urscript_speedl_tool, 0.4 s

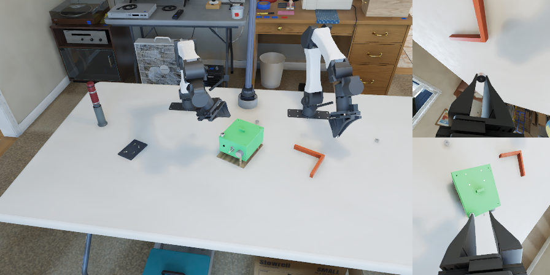R 35 779 1079, 48 88 -4, 68 -40 -62, 32. L 470 864 1030, 4 79 -61, 81 33 48, 17. Camera 979, -3 64 77, 100 5 0

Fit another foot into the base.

speedl(in_tool([0.035, 0.038, -0.041, -0.55, 0.88, 0.51]), a=5) # right
rq_move(145) # right
speedl(in_tool([0.096, -0.202, -0.027, 0.45, -0.13, 0.09]), a=5) # left
rq_move(203) # left
